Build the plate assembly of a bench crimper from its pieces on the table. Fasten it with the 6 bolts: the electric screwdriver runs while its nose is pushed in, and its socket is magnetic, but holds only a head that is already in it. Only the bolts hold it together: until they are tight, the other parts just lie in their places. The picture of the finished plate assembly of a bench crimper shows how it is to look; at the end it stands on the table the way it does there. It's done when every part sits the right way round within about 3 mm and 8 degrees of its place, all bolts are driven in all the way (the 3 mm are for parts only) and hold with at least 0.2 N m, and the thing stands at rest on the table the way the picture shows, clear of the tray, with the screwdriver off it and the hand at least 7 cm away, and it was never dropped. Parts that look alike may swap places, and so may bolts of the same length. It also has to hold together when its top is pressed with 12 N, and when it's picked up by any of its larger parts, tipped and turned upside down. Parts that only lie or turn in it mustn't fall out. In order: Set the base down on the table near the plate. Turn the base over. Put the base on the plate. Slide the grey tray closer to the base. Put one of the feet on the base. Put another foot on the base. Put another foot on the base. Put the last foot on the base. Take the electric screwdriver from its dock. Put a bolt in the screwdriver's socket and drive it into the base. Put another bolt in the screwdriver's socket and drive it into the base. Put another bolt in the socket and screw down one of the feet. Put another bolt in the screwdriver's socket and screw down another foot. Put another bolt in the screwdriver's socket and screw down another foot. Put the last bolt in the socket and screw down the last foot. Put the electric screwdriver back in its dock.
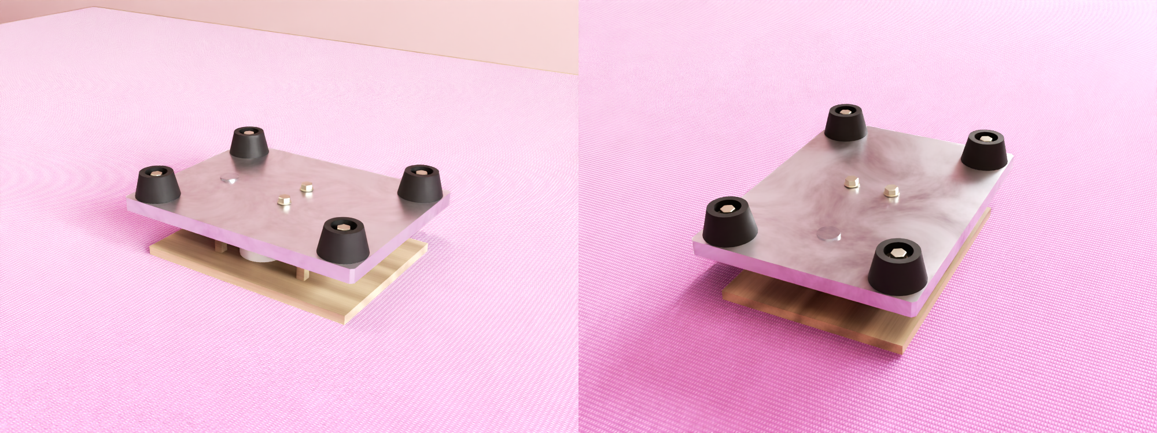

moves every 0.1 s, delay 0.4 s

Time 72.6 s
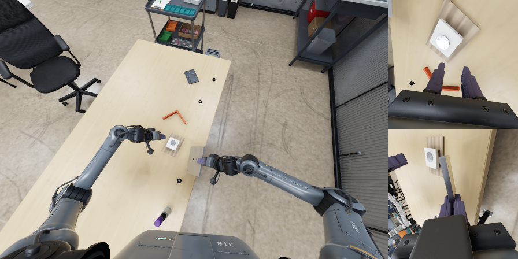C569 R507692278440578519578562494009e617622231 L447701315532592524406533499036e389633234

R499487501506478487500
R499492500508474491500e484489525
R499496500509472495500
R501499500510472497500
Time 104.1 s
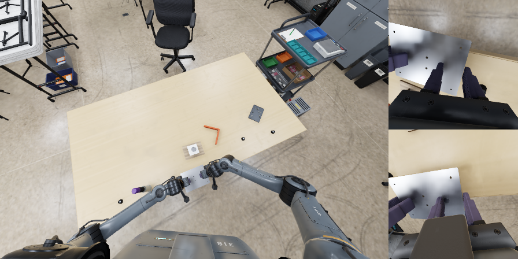C569 R516735260476597492591525533042e596634240 L486736248524597510410526466041e405644199

R473496494500515505500e494507491 L496497511501515496500
R473496494500515505500 L497497511501515496500e494498518
R472495494500515505500 L498497509501515495500
R472495494500515505500 L499497508500515495500
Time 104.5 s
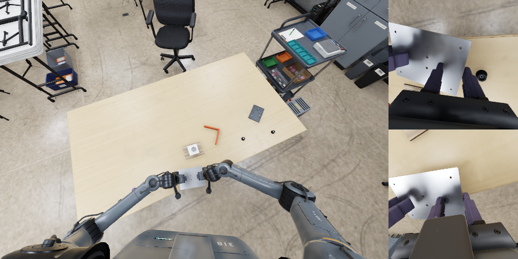C569 R510734257474597497596526512042e595637235 L479735252526596503404527487041e402643203

R472495495500515505500 L500497507500515496500
R471495496500515505500 L500497508500515496500
R471495497501515505500 L500497507499515496500
R471494498501515505500 L500497506499515496500
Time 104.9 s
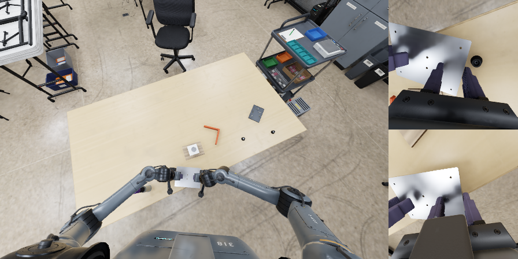C569 R504735254474597504596526490042e593640230 L472735257527596498404527510041e398642211

R471493499501515505500 L501497505499515495500
R471494500501515505500e485507496 L501497504499515495500
R470494501501515504500 L500498503499515496500
R471494502502515504500 L501499503499515496500
